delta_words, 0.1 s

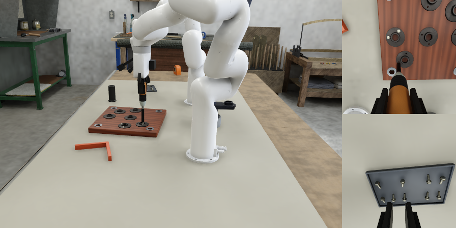R -147 492 2012, 27 96 0, -8 2 100, 18. L -116 355 1309, 1 100 1, 14 -1 99, 31. Camera 565, 1 34 94, 100 -2 0

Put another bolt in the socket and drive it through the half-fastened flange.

R right 1 down 20 away 6 tipaway 1 cw 1 tipright 1 L up 1 close 11
